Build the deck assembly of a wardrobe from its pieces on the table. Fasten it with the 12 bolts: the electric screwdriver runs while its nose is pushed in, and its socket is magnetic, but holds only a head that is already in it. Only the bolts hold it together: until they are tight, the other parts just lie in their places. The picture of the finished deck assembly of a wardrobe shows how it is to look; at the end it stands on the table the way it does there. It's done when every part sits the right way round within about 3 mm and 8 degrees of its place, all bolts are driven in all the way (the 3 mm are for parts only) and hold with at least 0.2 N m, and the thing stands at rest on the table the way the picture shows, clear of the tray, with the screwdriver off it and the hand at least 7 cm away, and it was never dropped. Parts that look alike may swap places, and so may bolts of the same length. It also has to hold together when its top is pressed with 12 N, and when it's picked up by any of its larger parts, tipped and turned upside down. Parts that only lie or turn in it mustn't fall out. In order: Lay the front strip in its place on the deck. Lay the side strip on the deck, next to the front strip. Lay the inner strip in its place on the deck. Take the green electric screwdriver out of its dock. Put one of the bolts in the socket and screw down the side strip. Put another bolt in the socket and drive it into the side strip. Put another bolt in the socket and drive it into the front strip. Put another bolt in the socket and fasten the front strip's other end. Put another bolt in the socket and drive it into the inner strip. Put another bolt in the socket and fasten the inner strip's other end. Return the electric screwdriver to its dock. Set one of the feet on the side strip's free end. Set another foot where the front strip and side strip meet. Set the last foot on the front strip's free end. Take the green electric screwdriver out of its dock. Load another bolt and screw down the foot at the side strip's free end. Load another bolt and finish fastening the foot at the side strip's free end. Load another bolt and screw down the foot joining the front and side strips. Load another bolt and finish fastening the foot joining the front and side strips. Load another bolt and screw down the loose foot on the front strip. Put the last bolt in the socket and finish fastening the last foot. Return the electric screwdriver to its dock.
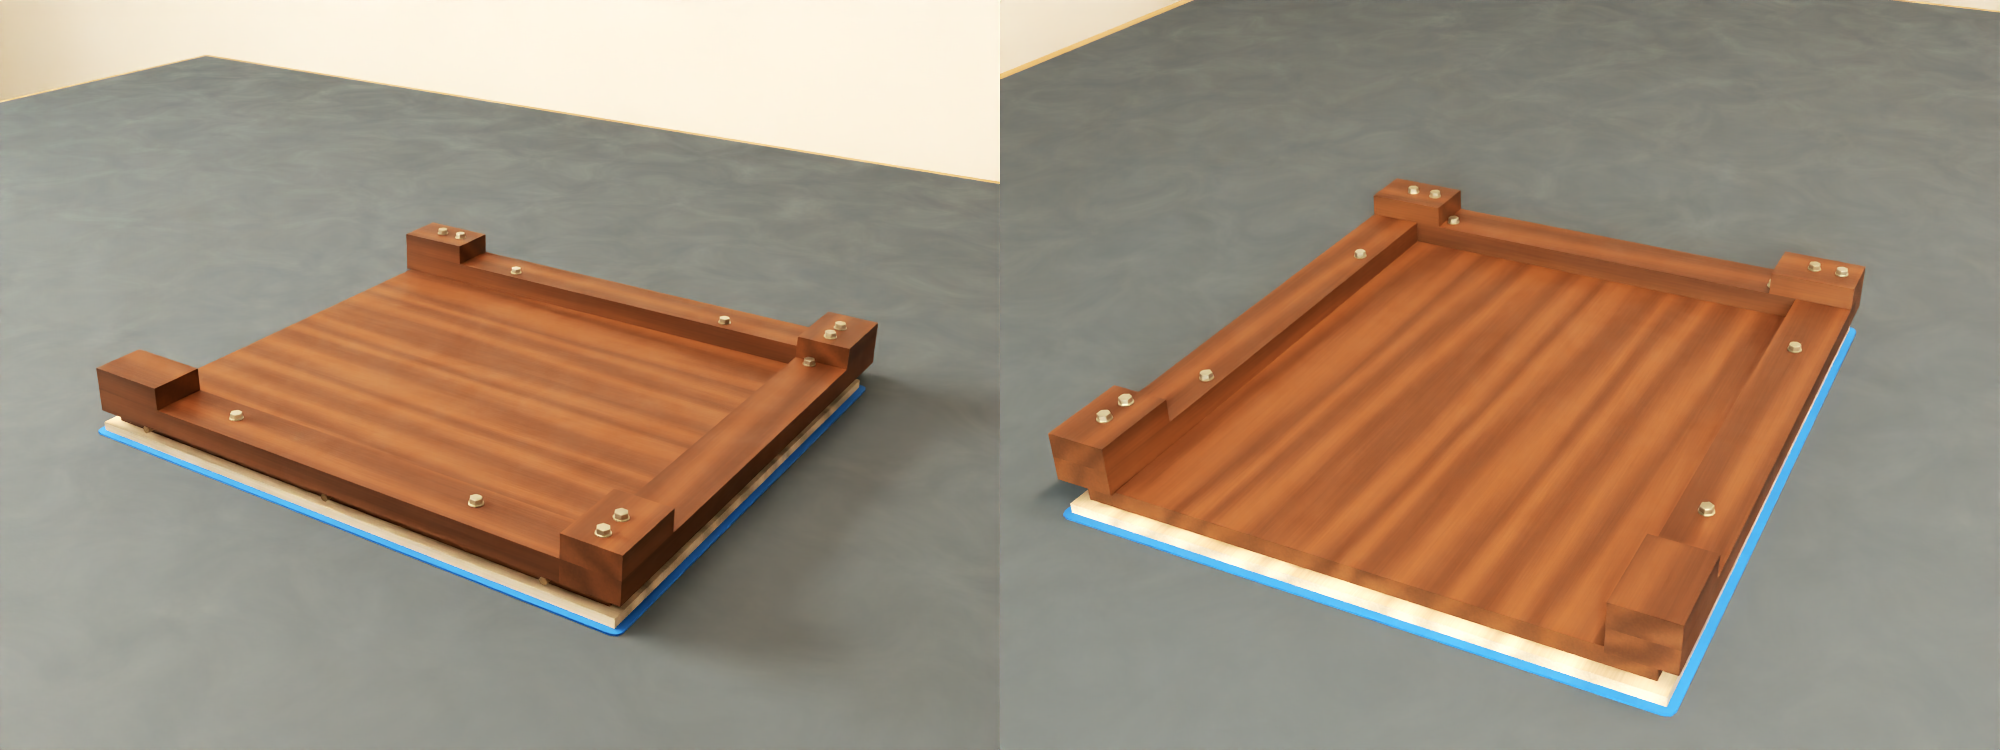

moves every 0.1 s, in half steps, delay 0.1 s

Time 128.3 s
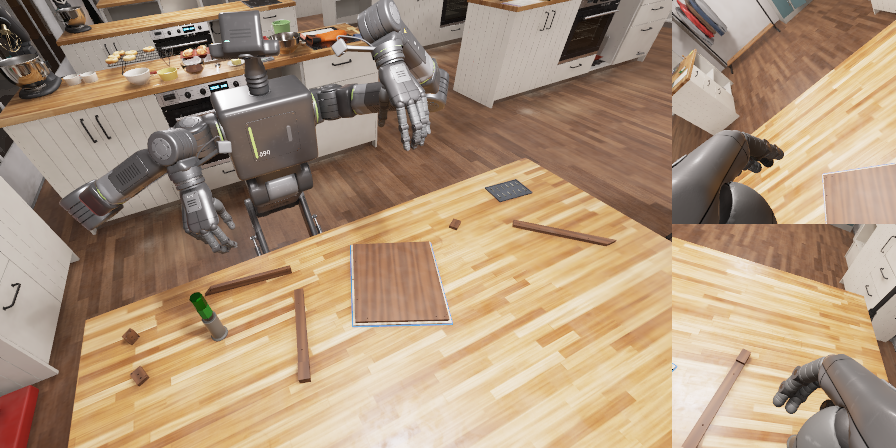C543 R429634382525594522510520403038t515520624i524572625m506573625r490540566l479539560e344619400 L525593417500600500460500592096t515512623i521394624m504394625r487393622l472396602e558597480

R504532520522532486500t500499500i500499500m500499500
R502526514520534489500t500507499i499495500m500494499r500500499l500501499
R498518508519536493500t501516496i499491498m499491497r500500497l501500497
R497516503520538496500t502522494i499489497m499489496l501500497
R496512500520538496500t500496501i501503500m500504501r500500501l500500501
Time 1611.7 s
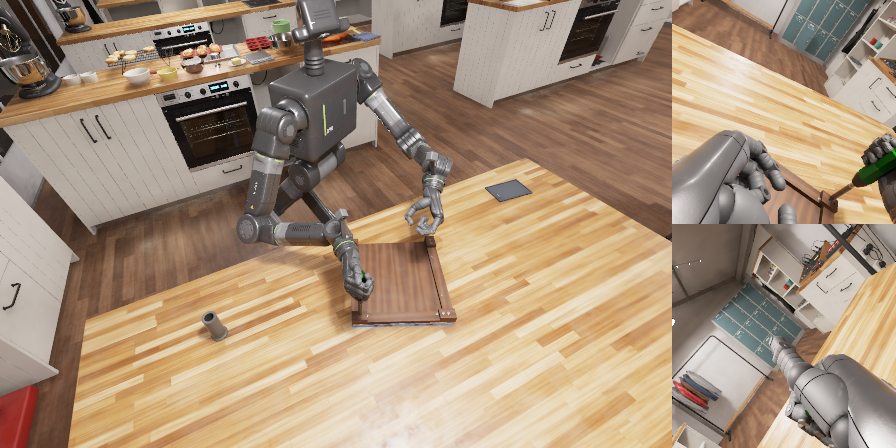C543 R515662361583502444444498417000t565595580i522542571m505542572r489539571l471545574e421682439 L541667413422544455444484581005t518468606i518439608m506456574r490460566l478460559e560668530

hold
hold
hold
hold
hold
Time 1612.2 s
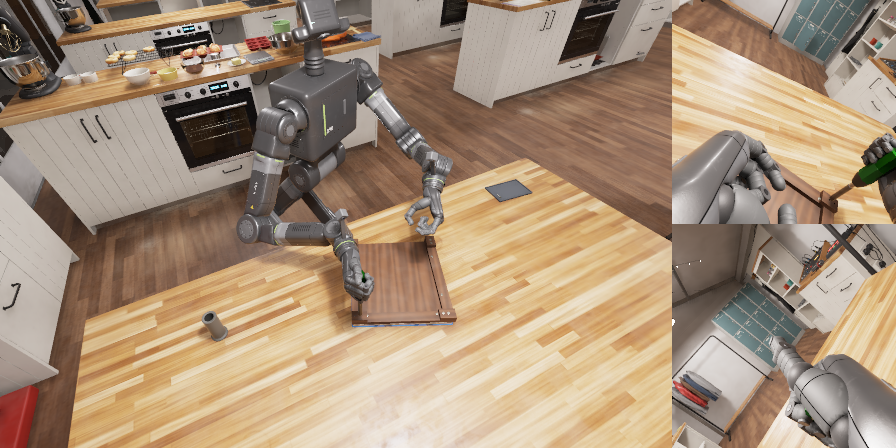C543 R515661361583502444444498417000t565595580i522542571m505542572r489539571l471545574e421682439 L541667413422544455444484581005t518468606i518439608m506456574r490460566l478460559e560668530

hold
hold
hold
hold
hold
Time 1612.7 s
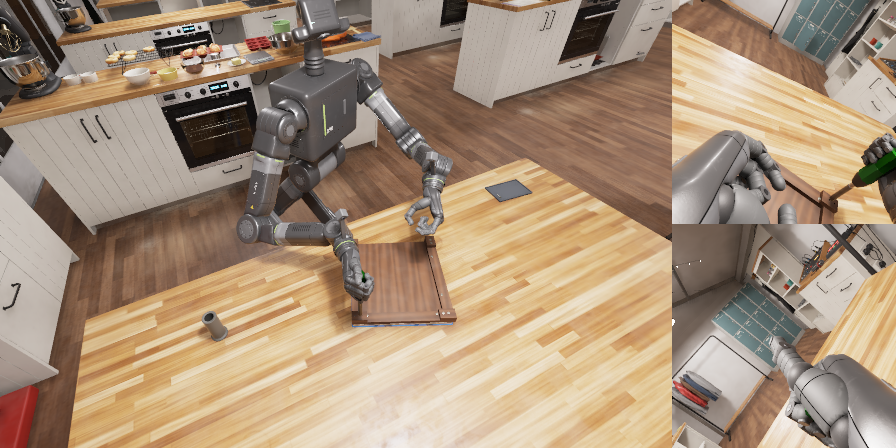C543 R515661361583502444444498417000t565595580i522542571m505542572r489539571l471545574e421682439 L541667413422544455444484581005t518468606i518439608m506456574r490460566l478460559e560668530

hold
hold
hold
hold
hold
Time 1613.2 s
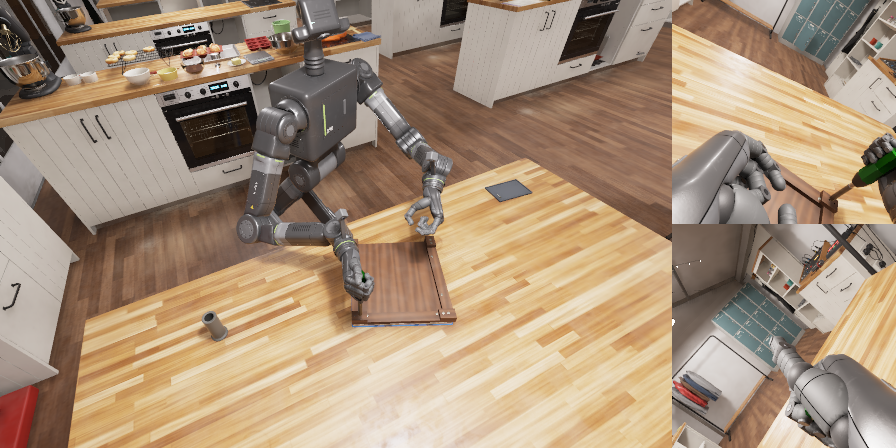C543 R515661361583502444444498417000t565595580i522542571m505542572r489539571l471545574e421682439 L541667413422544455444484581005t518468606i518439608m506456574r490460566l478460559e560668530

L502498505
R499500502 L509502513503496499500t500497499i500503499m500500499r500500499l501500499
R501502503 L522508523506494496500t500495498i500505498m500500497r500500497l501500498
R500504504 L541514541512488492500t500493497i501507497l501500497
R501506503 L558518555518484489500t500494498m500500497r500500497
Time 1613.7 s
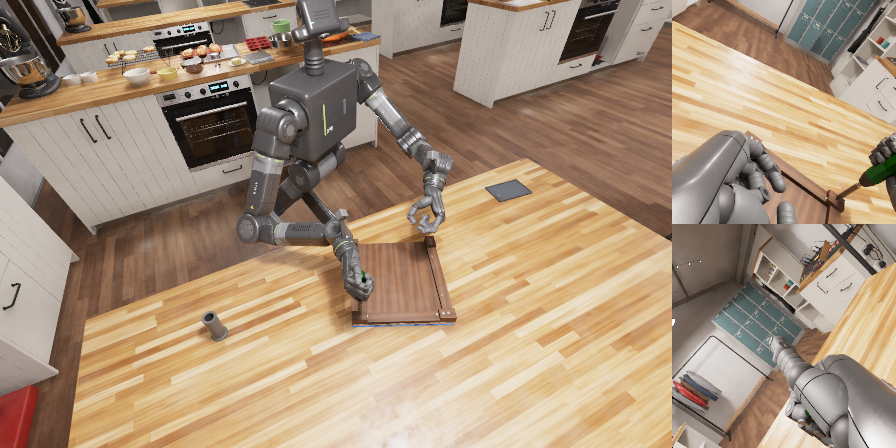C543 R515662361583502444445498417000t565595580i522542571m505542572r489539571l471545574e421682439 L543668416424546454442483580001t518465605i518442606m506456572r490460565l479460558e561668532

L574522565521480488500t500503502i500497502m500500502r500500502l500500502
R499506502 L579522567522480486500i499495503r500500502l500500502
R499506502 L580524570522480486500m500500502
L578522569522480486500m500500502r500499501l500500501
R499506502r500500496 L575524567524478487500
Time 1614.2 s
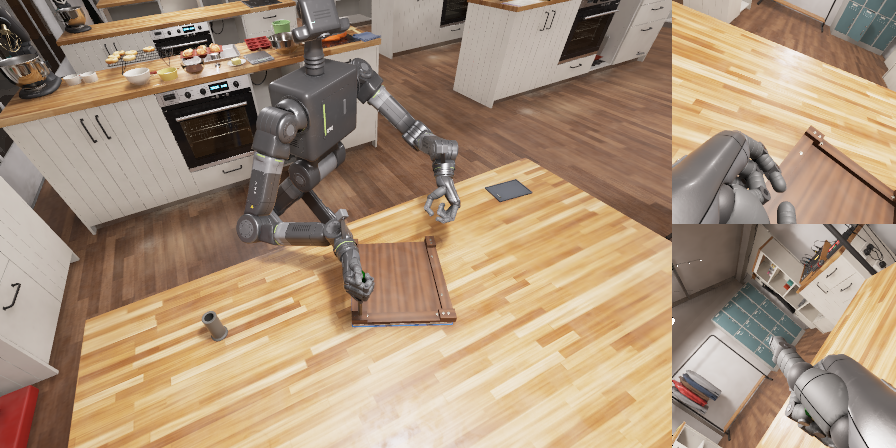C543 R515662361583503445445498417000t565595580i522542571m505542572r489539571l471545574e421682439 L561675431438562452428478565003t518466606i518440608m507456573r490460565l479460559e568668543

R499506502 L573526566524478487500r500500501
L575528567524478487500e526484543
L578528569522480486500
R499506502 L580526570522480486500
L580524570524480487500
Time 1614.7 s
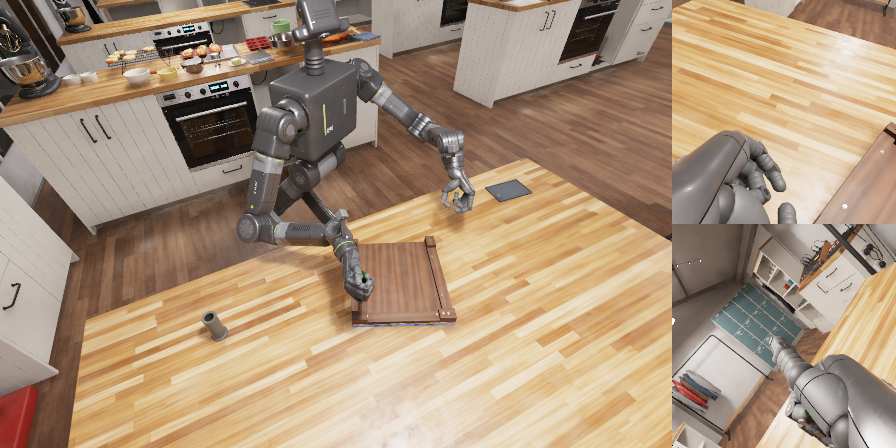C543 R515662361583503445445498417000t565595580i522542571m505542572r489539571l471545574e421682439 L580682447454577455415476547003t518467607i518440608m507457575r490460566l479461559e575665554

R499508502 L579524567524478487500
L578524565524478487500
L580526565525478485500
R500506500 L577526566523480484500e516482527
L577530568523478484500
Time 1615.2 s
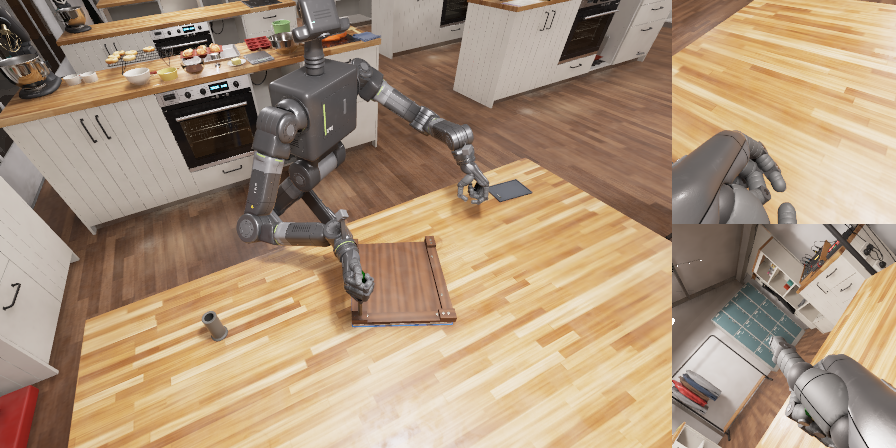C543 R515662361583503445445497417000t565595580i522542571m505542572r489539571l471545574e421682439 L600689463471589464406479526003t518467607i518440608m507457575r490460566l479461559e578662562

L577530568524478487500
R499506502 L579528567524478487500
L580528565524478487500
L580530565523478484500
L577528566523478484500e507486508
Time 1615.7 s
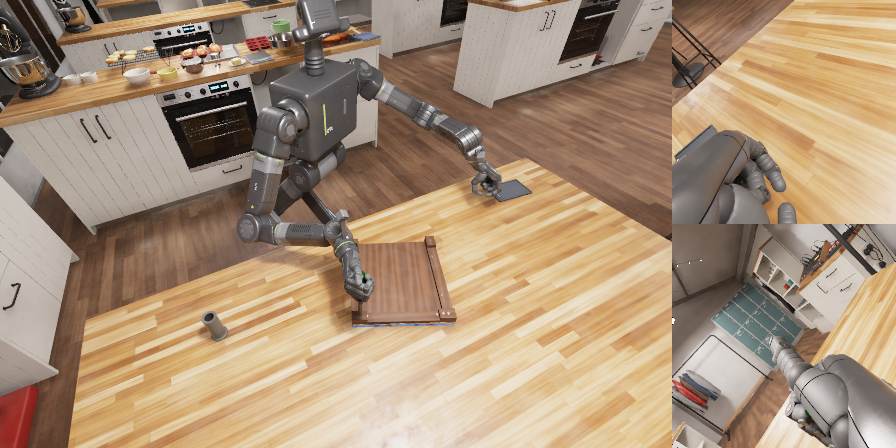C543 R515663361583503445445497417000t565595580i522542571m505542572r489539571l471545574e421682439 L619696479487597478401488505003t518467607i518440608m507457575r490460566l479461559e581659567

L577526566522480486500
R497506501 L577524566524480487500
L576526566522480486500
L567524560521480488500
R499508502 L551518543516484490500
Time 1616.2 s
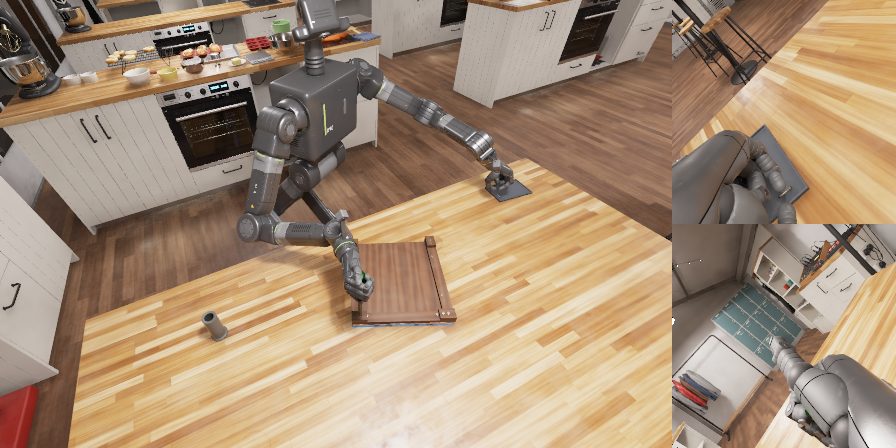C543 R515663361583503444445497417000t565595580i522542571m505542572r489539571l471545574e421682439 L638703495500600495401500487003t518467607i518440608m507457575r490460566l479461559e582656568

L533510528510490493500
L517504512504496495500
hold
hold
hold
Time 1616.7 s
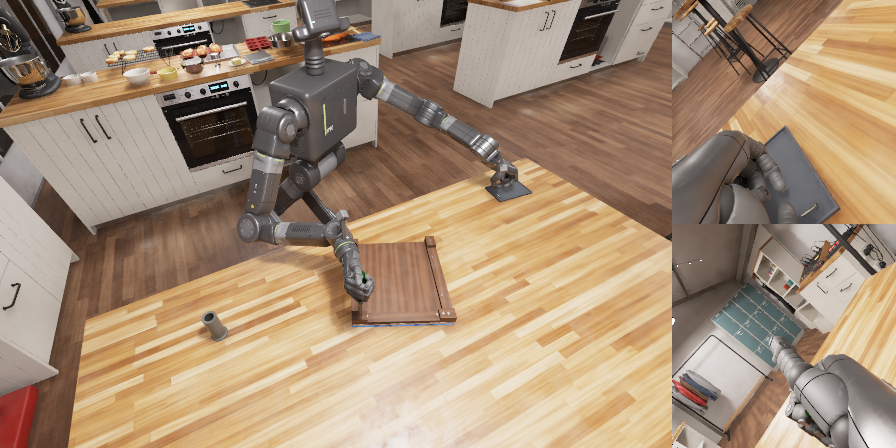C543 R515663361583503444445497417000t565595580i522542571m505542572r489539571l471545574e421682439 L645706501504600502402505481003t518467607i518440608m507457575r490460566l479461559e582656566

L497498501
hold
R497506501
hold
hold
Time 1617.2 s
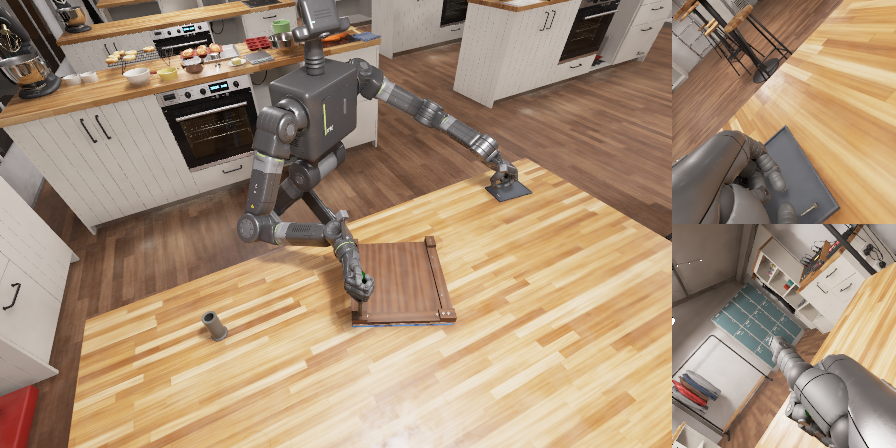C543 R515663361583503444445497417000t565595580i522542571m505542572r489539571l471545574e421682439 L645706501505600502402505481003t518467607i518440608m507457575r490460566l479461559e582656567

hold
hold
R497508501
R499508502
hold
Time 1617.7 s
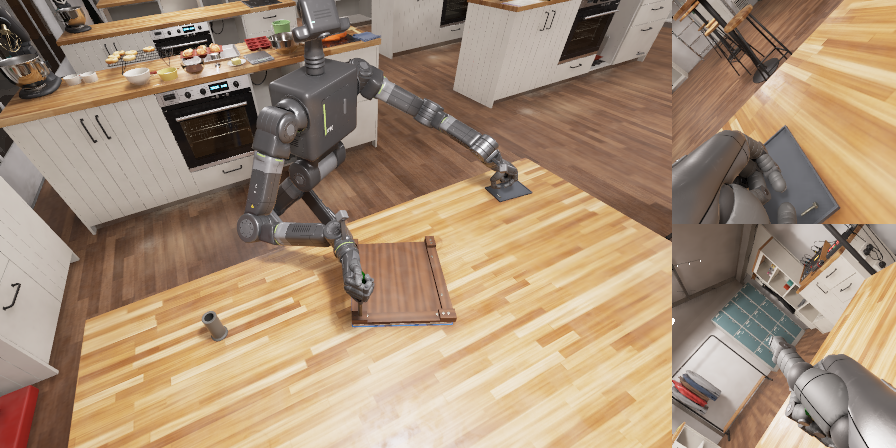C543 R515663361583503444445497417000t565595580i522542571m505542572r489539571l471545574e421682439 L645706501504600502402505481003t518467607i518440608m507457575r490460566l479461559e582656567

hold
hold
hold
hold
R498508499
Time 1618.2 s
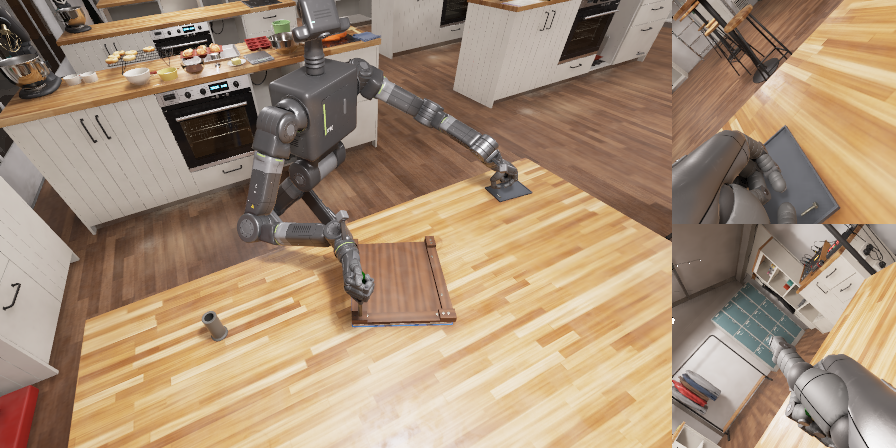C543 R515663361583503444445497417000t565595580i522542571m505542572r489539571l471545574e421682439 L645706501504600502402505481003t518467607i518440608m507457575r490460566l479461559e582656567

hold
hold
R497506501
hold
R499506502
